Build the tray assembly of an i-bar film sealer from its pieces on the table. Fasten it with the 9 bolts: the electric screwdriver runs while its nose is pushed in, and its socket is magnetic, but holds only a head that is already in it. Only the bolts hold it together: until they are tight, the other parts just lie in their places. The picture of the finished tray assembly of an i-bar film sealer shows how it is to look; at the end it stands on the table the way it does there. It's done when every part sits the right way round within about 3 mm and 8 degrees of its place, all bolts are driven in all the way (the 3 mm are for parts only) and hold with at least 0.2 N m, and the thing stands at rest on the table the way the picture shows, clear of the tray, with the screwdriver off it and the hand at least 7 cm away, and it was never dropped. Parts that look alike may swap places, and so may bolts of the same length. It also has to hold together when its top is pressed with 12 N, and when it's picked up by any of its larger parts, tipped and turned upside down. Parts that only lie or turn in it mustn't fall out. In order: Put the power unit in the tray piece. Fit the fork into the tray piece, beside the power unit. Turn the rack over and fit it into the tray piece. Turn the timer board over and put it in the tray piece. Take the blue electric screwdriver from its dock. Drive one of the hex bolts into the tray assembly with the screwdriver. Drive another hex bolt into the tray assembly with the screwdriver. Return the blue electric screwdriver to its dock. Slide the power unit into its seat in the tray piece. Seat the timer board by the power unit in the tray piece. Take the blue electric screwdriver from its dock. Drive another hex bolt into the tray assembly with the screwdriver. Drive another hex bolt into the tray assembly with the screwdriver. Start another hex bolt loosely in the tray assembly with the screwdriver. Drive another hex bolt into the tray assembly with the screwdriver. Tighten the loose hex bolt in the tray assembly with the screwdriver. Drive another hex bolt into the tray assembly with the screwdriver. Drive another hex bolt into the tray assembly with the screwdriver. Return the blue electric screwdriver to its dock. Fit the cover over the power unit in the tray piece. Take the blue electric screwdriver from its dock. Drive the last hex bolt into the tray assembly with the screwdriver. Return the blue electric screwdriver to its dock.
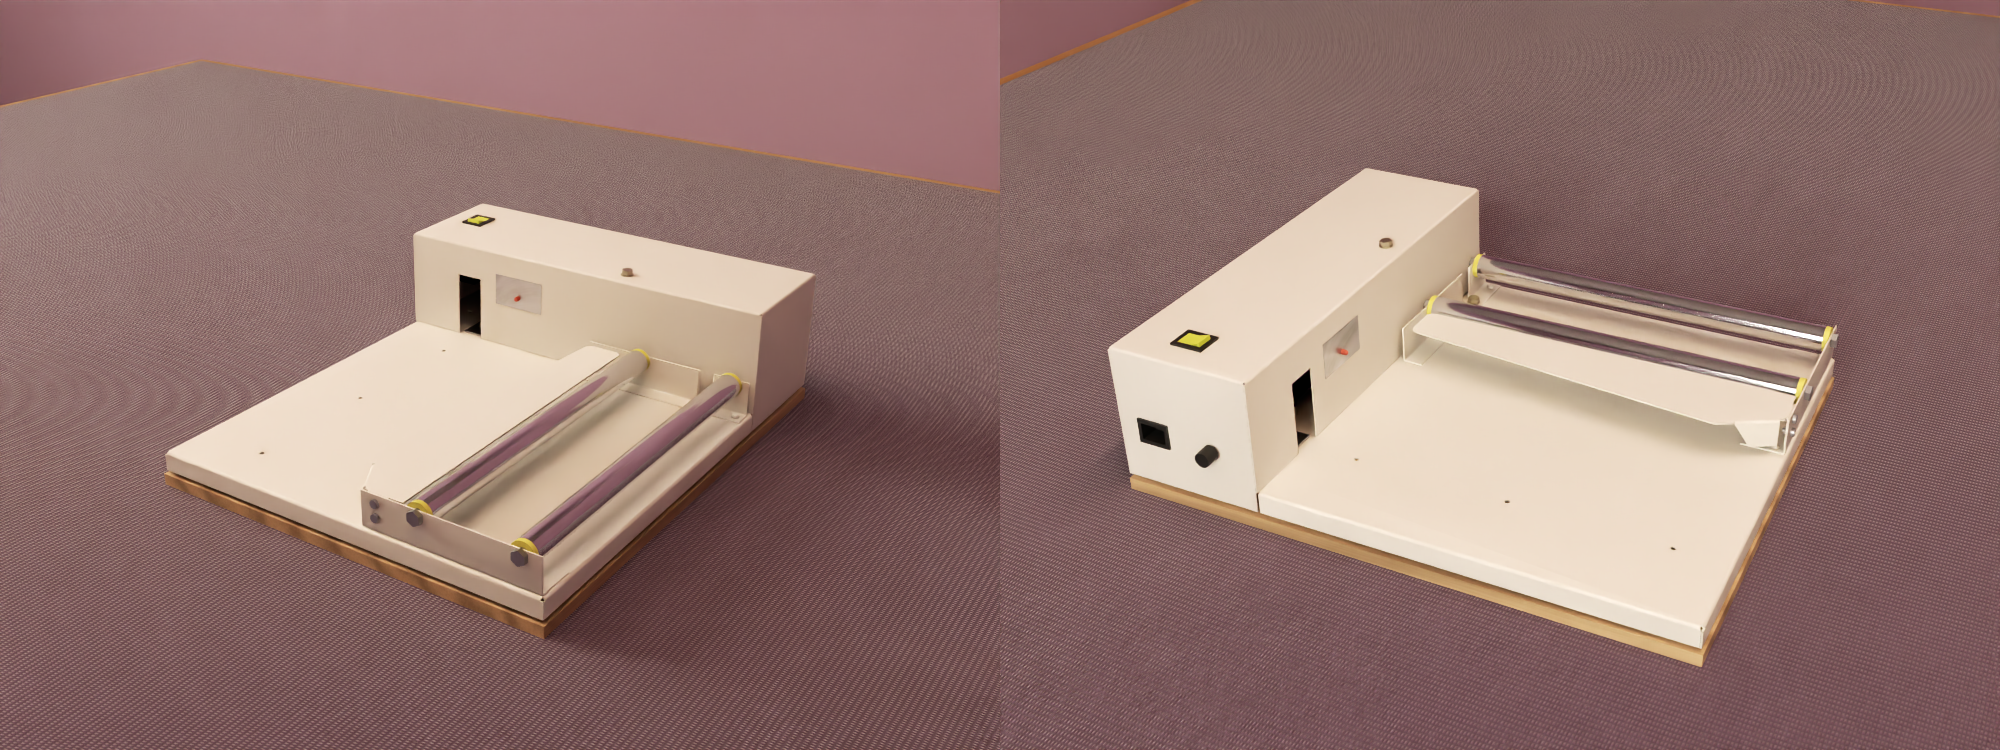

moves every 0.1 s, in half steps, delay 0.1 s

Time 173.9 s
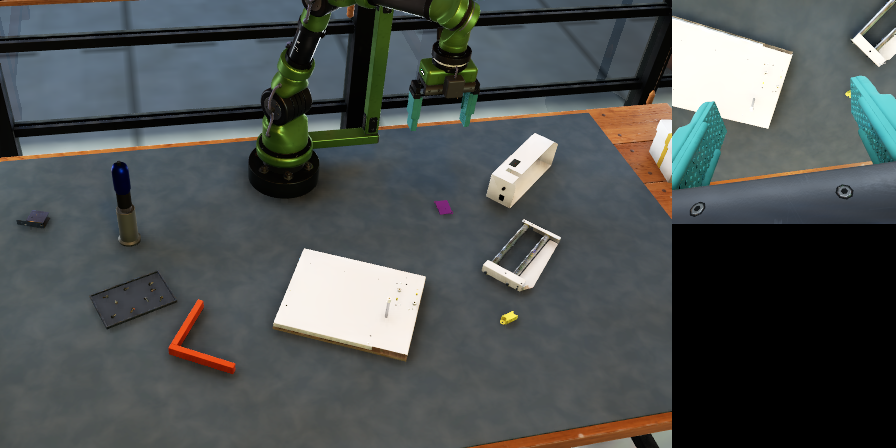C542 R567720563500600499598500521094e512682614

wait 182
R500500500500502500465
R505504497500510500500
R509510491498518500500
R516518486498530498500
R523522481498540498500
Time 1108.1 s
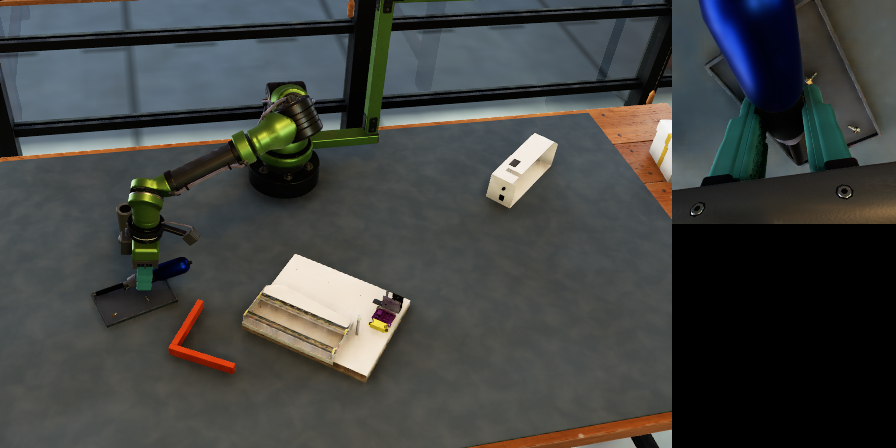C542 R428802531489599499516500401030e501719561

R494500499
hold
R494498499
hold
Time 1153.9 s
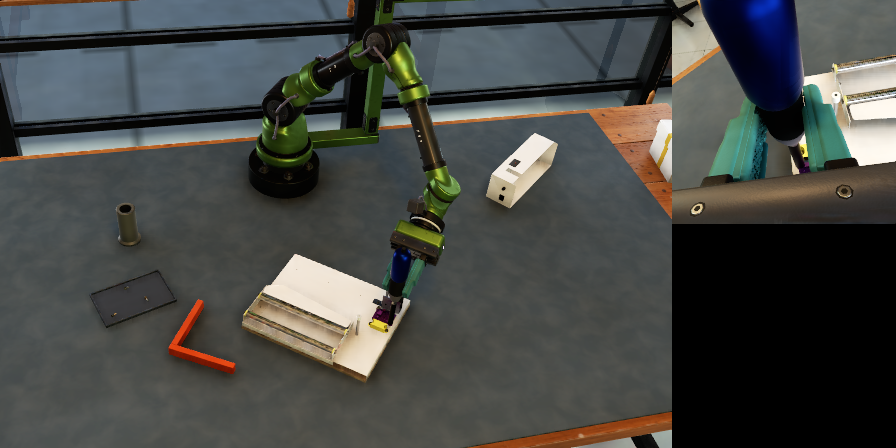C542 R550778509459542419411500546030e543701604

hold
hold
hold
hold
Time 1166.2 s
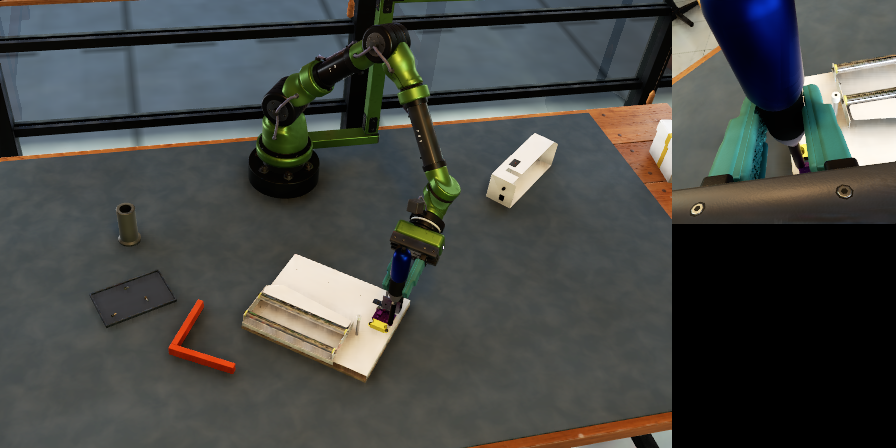C542 R550778509459542419411500546030e543701604

hold
hold
hold
hold
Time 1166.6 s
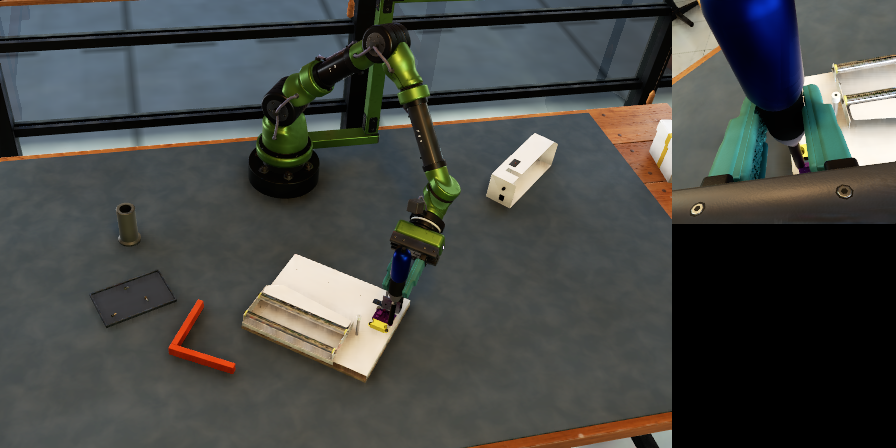C542 R550778509459542419411500546030e543701604

hold
hold
hold
hold
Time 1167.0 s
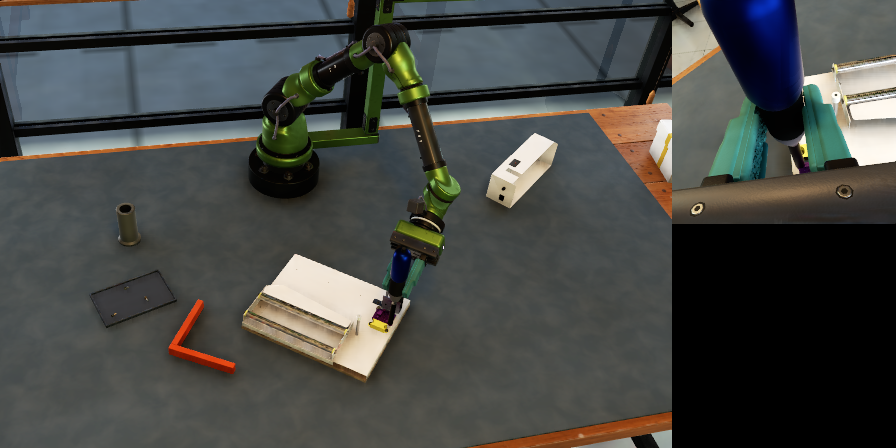C542 R550778509459542419411500546030e543701604

hold
hold
hold
hold
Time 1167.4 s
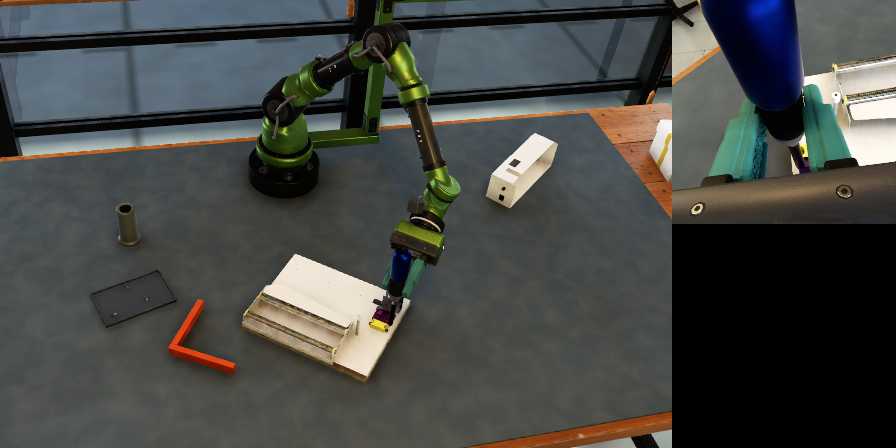C542 R550778509459542419411500546030e543701604

hold
hold
hold
hold
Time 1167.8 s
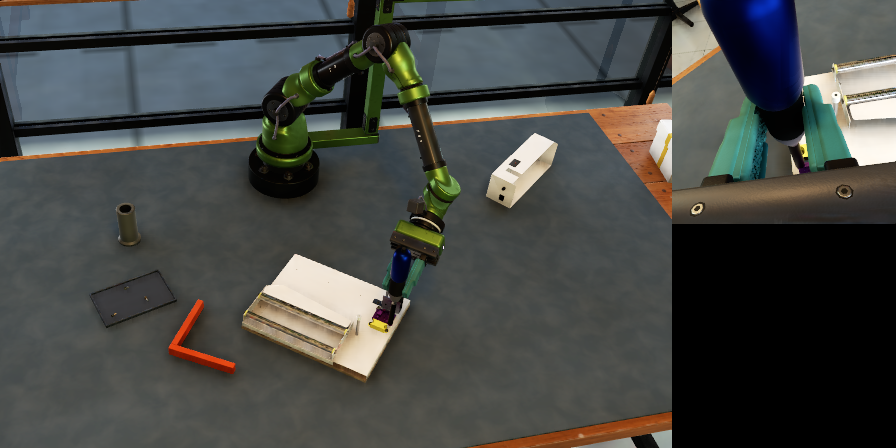C542 R550778509459542419411500546030e543701604

hold
hold
hold
hold
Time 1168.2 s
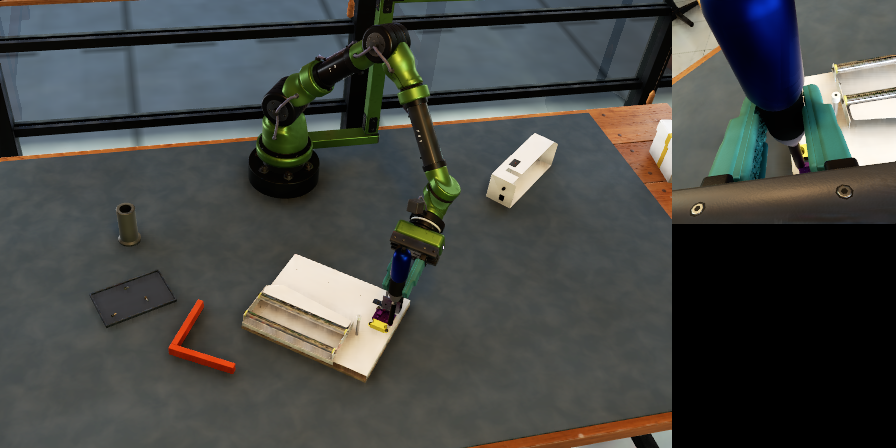C542 R550778509459543419411500546030e543701604

hold
hold
hold
hold
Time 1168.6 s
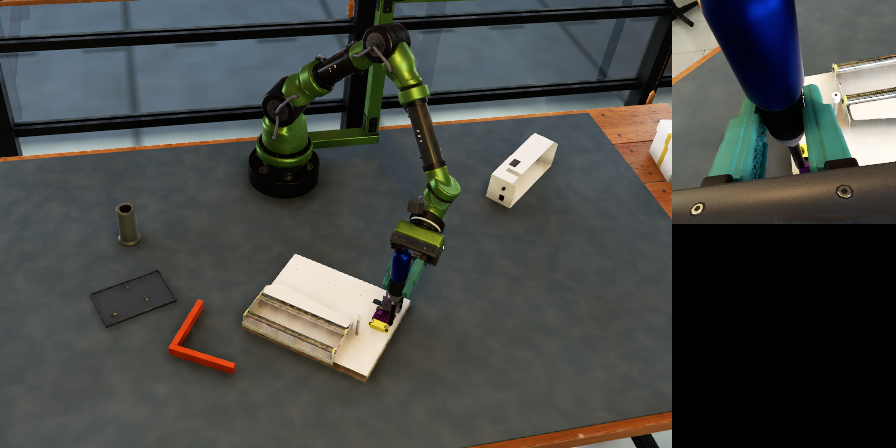C542 R550778509459542419411500546030e543701604

hold
hold
hold
hold
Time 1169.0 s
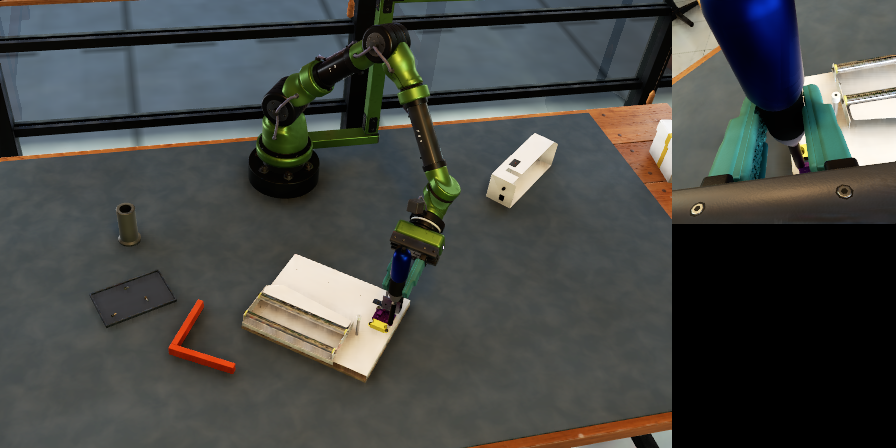C542 R550778509459542419411500546030e543701604

hold
hold
hold
hold
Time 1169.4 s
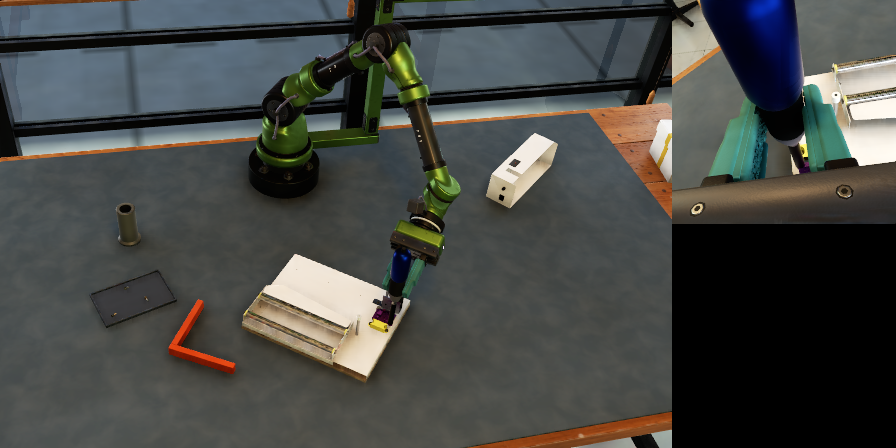C542 R550778509459543419411500546030e543701604

hold
hold
hold
hold
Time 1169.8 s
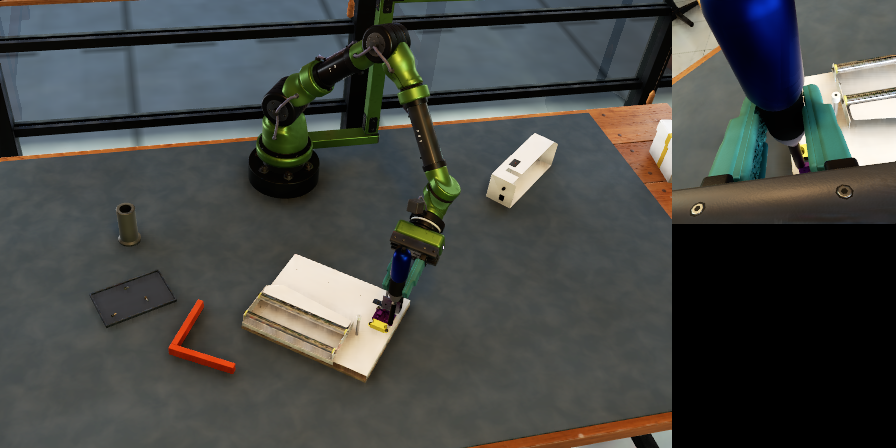C542 R550778509459543419411500546030e543701604

R500506502
R500508502
hold
R500506500
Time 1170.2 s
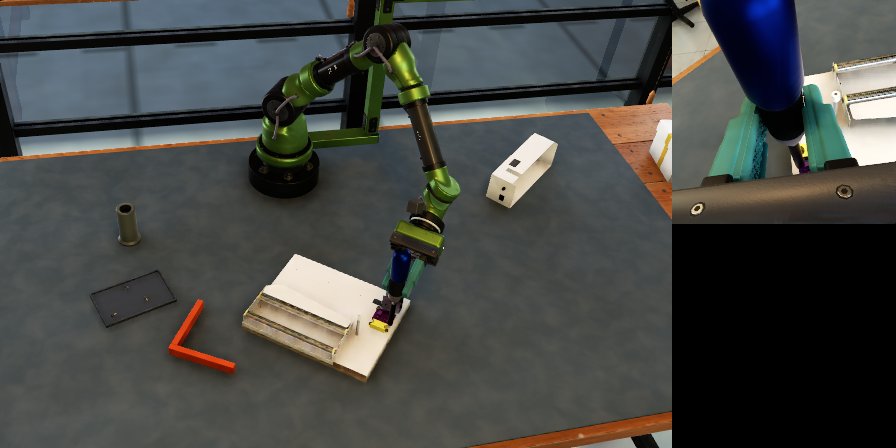C542 R550778509459542419411500546030e543701604

hold
hold
R500506502
hold
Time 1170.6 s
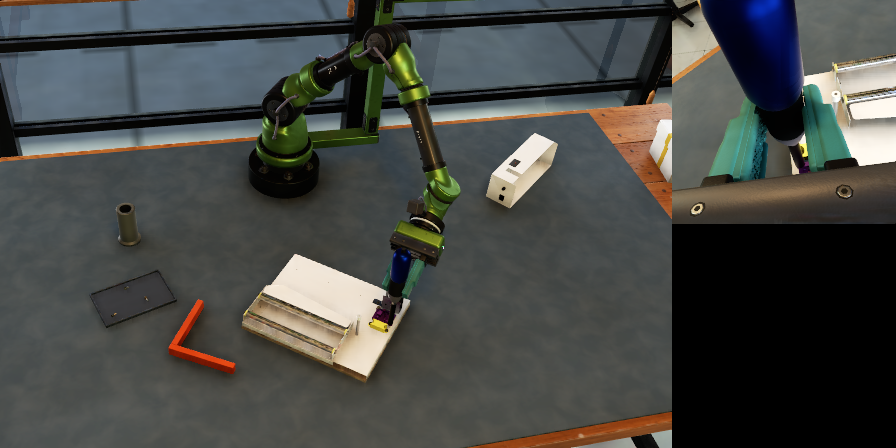C542 R550778509459542419411500546030e543701603

hold
hold
hold
R500506502
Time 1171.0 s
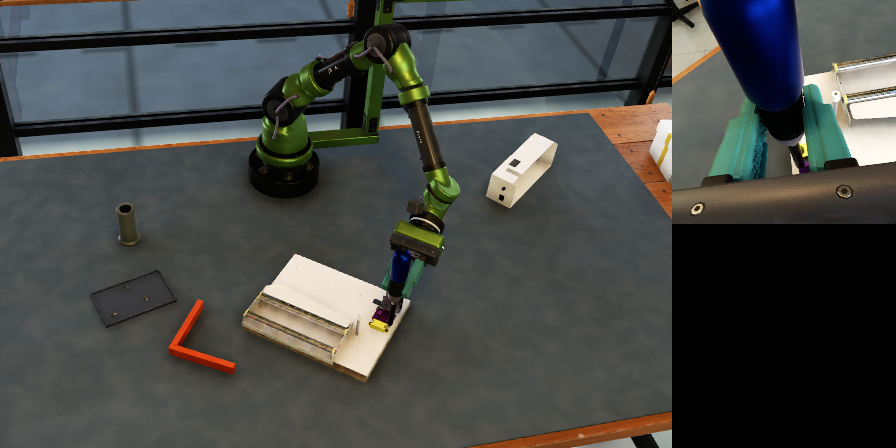C542 R550778509459542419411500546030e543701604

hold
hold
hold
hold
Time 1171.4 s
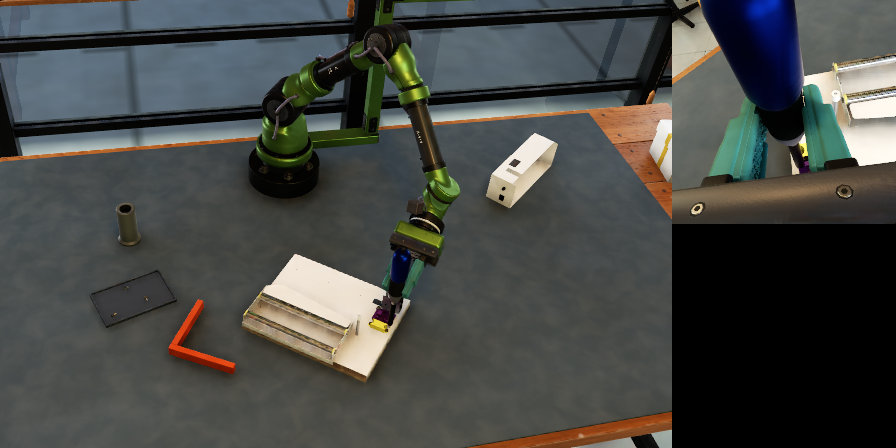C542 R550778509459542419411500546030e543701604

hold
hold
R498506502
hold
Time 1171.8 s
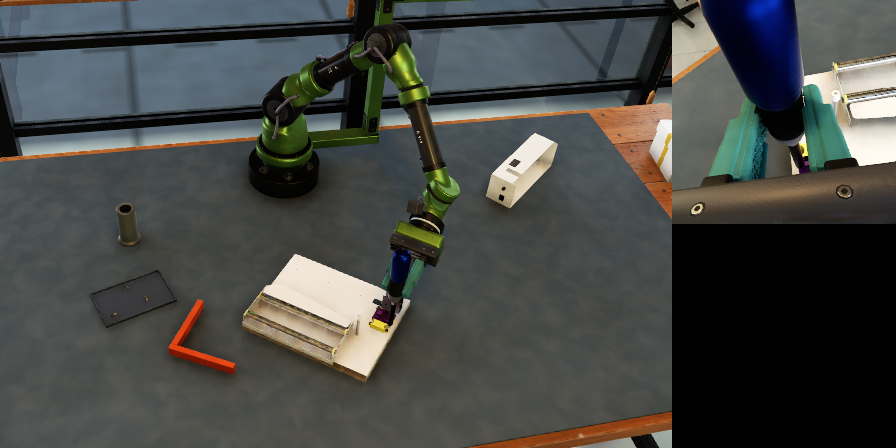C542 R550779509459542419411500545030e543701604

R500506500
hold
hold
R500502502
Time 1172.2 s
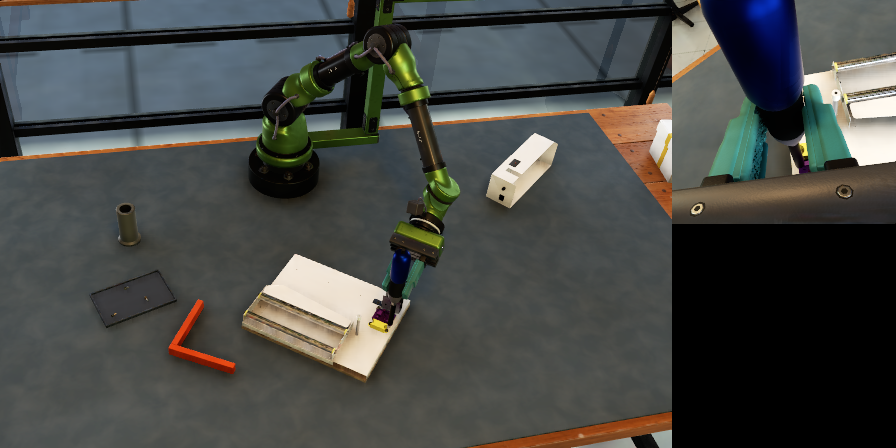C542 R550779509459542419411500546030e543702603

R500500500
R500500500
R500498500
hold
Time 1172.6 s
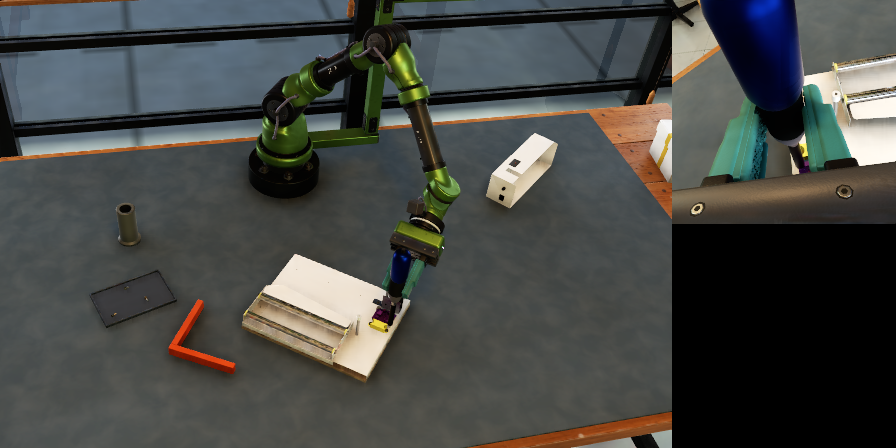C542 R550778509459542419411500546030e543701603

hold
hold
hold
hold
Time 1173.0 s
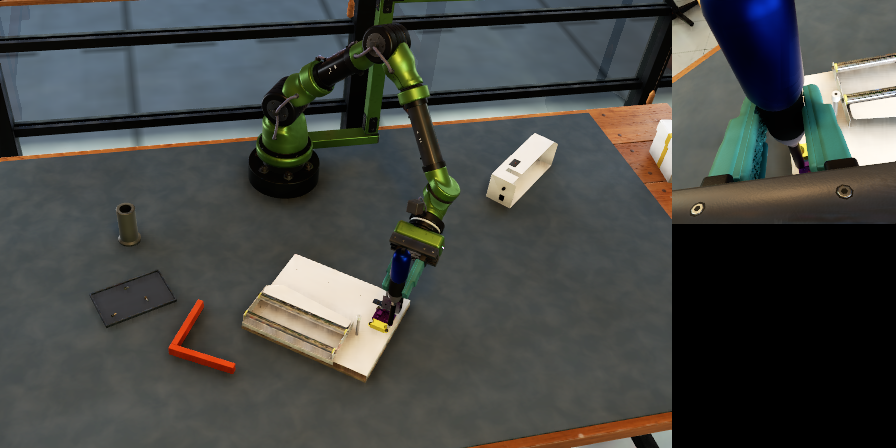C542 R550778509459543419411500546030e543701603

hold
hold
hold
R500502502
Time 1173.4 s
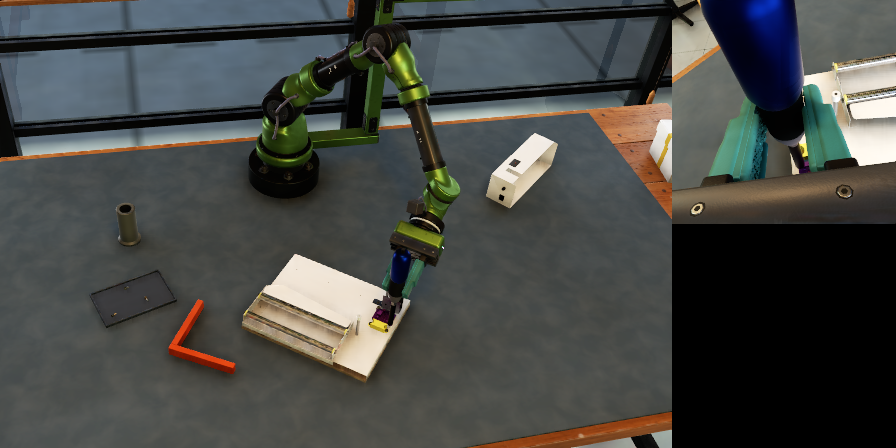C542 R550778509459543419411500546030e543701603

R500504502
R500506502
R500508502
R500508502
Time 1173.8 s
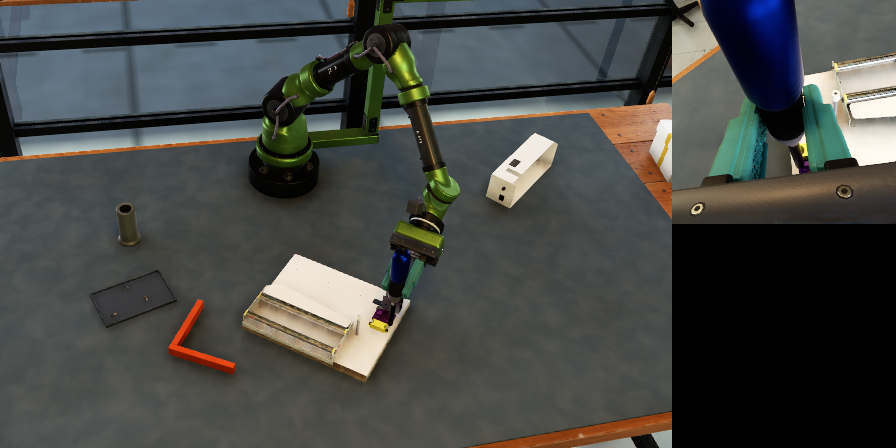C542 R550779509459542419411500546030e543701603

R500508502
R500508502
R500508502
hold
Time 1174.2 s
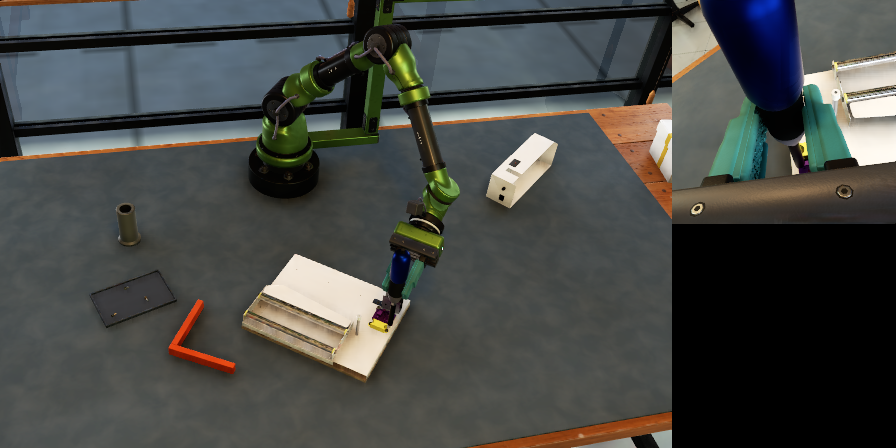C542 R550779509459542419411500546030e544702603

R500508500
hold
hold
hold
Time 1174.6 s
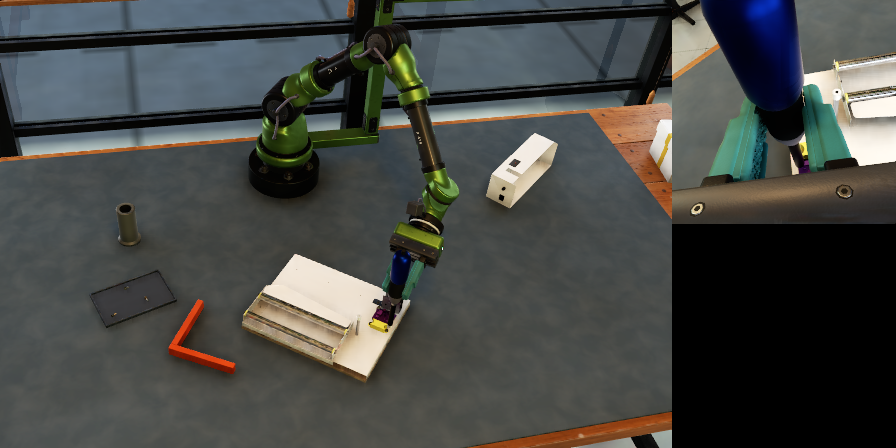C542 R550779509459542419411500545030e543702603

hold
hold
R500508502
hold
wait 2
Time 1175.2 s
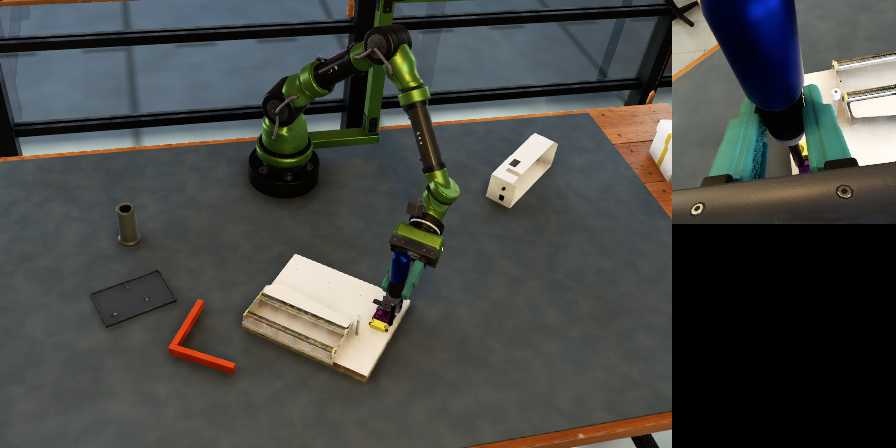C542 R550779509459542419411500546030e544702603

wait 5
R500504500
R500502500
R498500500
R498498500
hold
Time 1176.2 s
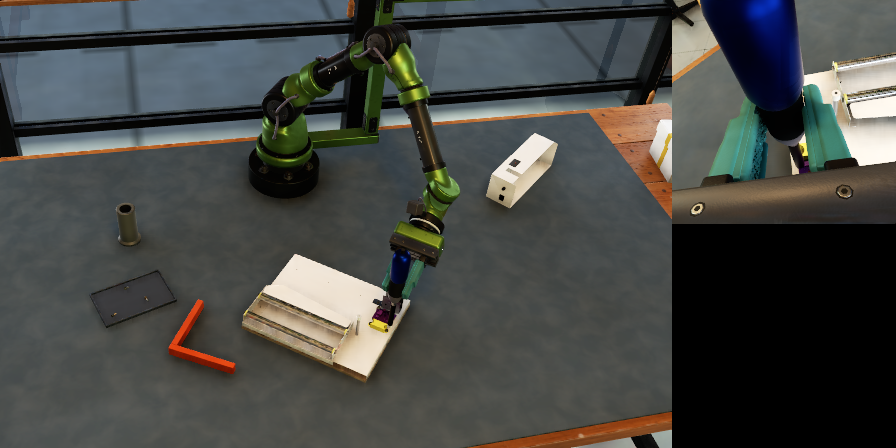C542 R550778509459543419411500545030e543701603

hold
R500502500
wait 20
R498498500
R498496500
R498494500
